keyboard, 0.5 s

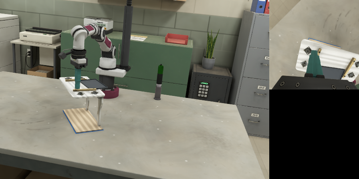R -227 445 1303, 0 100 1, -60 -1 80, 0. Camera 669, 3 32 95, 100 -9 0

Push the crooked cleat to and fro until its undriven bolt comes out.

> f16 w1
